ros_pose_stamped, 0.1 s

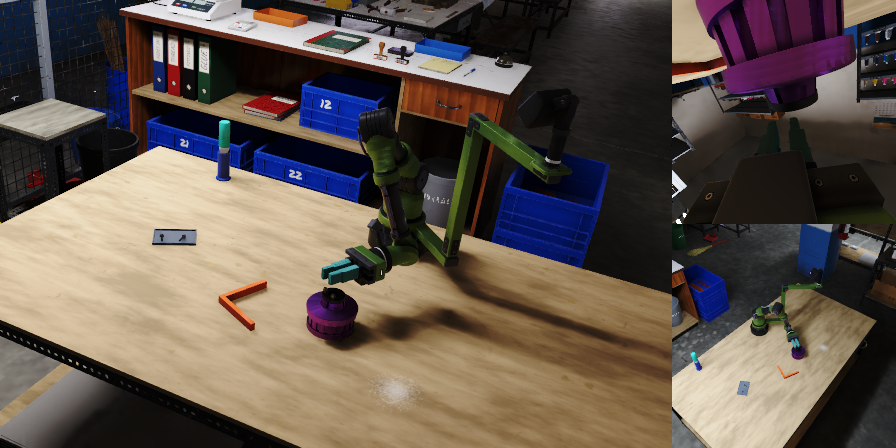R 328 293 126, 97 23 -3, -23 97 6, 17. Camera 853 1462 948, -36 -80 -47, -93 36 10
pose: {position: {x: 0.3283, y: 0.2932, z: 0.1262}, orientation: {x: -0.063, y: 0.713, z: 0.102, w: 0.690}}
gripper: {position: 0.0175}

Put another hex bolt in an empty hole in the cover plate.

pose: {position: {x: 0.3285, y: 0.2930, z: 0.1262}, orientation: {x: -0.062, y: 0.714, z: 0.101, w: 0.690}}
